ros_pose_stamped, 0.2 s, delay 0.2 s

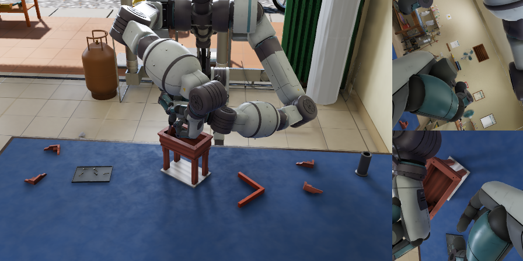R 733 -61 1088, -55 -79 -28, 1 33 -94, 2, tips 24 42 133, 27 75 135, 9 54 93. L 570 -117 1117, -63 -72 29, -76 65 -4, 0, tips 48 -77 127, 30 -52 81, 7 -50 80. Base. Camera 1868 103 1803, -83 -6 -55, -7 100 0
right_pose: {position: {x: 0.7330, y: -0.0607, z: 1.0882}, orientation: {x: -0.168, y: -0.783, z: 0.552, w: 0.232}}
right_gripper: {position: 0.0019}
right_thumb: {thumb_x: 0.0244, thumb_y: 0.0421, thumb_z: 0.1327}
right_index: {index_x: 0.0266, index_y: 0.0749, index_z: 0.1352}
right_middle: {middle_x: 0.0088, middle_y: 0.0541, middle_z: 0.0928}
left_pose: {position: {x: 0.5698, y: -0.1173, z: 1.1168}, orientation: {x: 0.234, y: -0.547, z: 0.345, w: 0.726}}
left_gripper: {position: 0.0000}
left_thumb: {thumb_x: 0.0475, thumb_y: -0.0771, thumb_z: 0.1275}
left_index: {index_x: 0.0299, index_y: -0.0518, index_z: 0.0806}
left_middle: {middle_x: 0.0071, middle_y: -0.0501, middle_z: 0.0803}
base: {forward: 0.0000, left: 0.0000, turn_left: 0.000}

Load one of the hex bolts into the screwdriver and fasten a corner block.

right_pose: {position: {x: 0.7327, y: -0.0607, z: 1.0884}, orientation: {x: -0.168, y: -0.783, z: 0.552, w: 0.232}}
right_gripper: {position: 0.0022}
right_thumb: {thumb_x: 0.0245, thumb_y: 0.0428, thumb_z: 0.1327}
right_index: {index_x: 0.0266, index_y: 0.0739, index_z: 0.1351}
right_middle: {middle_x: 0.0088, middle_y: 0.0543, middle_z: 0.0922}
left_pose: {position: {x: 0.5692, y: -0.1206, z: 1.1177}, orientation: {x: 0.237, y: -0.552, z: 0.343, w: 0.722}}
left_thumb: {thumb_x: 0.0464, thumb_y: -0.0794, thumb_z: 0.1261}
left_index: {index_x: 0.0301, index_y: -0.0587, index_z: 0.0725}
left_middle: {middle_x: 0.0067, middle_y: -0.0540, middle_z: 0.0743}
base: {forward: 0.0001, left: 0.0000, turn_left: 0.000}
